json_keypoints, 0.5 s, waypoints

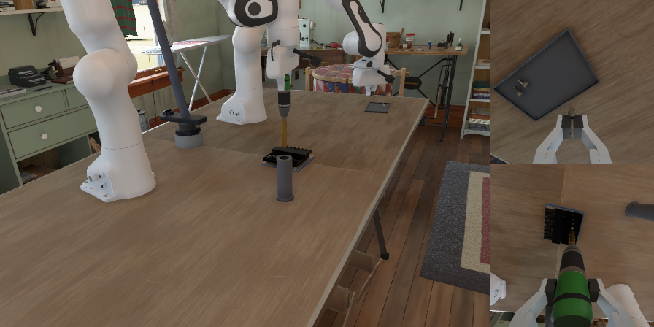R 407 -44 1013, 0 0 -100, 14 -99 0, 35. L 494 662 832, 1 -10 -99, -46 -88 9, 3. Camera 875 -1063 1251, -47 79 -39, 87 49 -6
{"right": {"points": [406.5, -44.4, 1133.0, 402.9, -17.3, 1013.0, 410.7, -71.5, 1013.0]}, "left": {"points": [492.4, 674.7, 951.7, 488.4, 652.3, 833.4, 498.9, 672.2, 831.4]}}

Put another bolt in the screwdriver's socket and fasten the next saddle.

{"right": {"points": [406.9, -42.9, 1145.5, 404.1, -20.6, 1025.5, 410.5, -65.2, 1025.5]}, "left": {"points": [460.5, 577.8, 975.8, 459.1, 506.7, 878.7, 474.4, 518.0, 872.3]}}
